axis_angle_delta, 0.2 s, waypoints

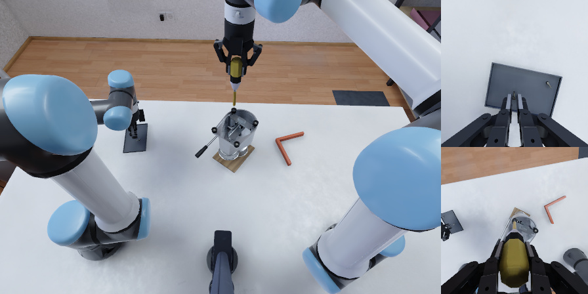R 482 -26 391, -2 0 -100, -16 -99 1, 34. L 465 386 59, -5 15 -99, 94 34 0, 8. Camera -91 2 850, 53 2 -85, 3 -100 0

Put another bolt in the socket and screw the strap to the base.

right position: 0.0 -0.1 -0.8; rotation: 0.20 -0.98 -0.01 0.2; gripper: 2.4
left position: -0.2 0.1 -2.0; gripper: 0.9
